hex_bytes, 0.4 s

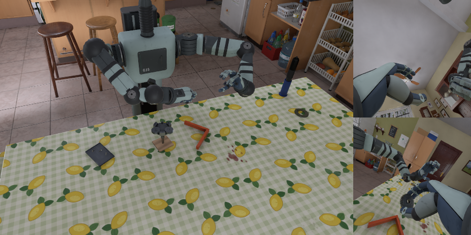R 42 649 820, 19 85 49, 92 -33 22, 31, tips 13 18 104, 20 63 105, 6 62 104, -8 36 47. L 186 573 825, -76 -1 -64, -1 100 0, 50, tips 13 -8 104, 20 -71 105, 5 -71 105, -8 -34 55. Base. Camera 882, 1 68 74, 100 -1 0

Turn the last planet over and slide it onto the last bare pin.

8266C488D9CB6C4515CAE800800800800800800800800800800800800800800800800800800608800800800800800800800800800800800800800800800
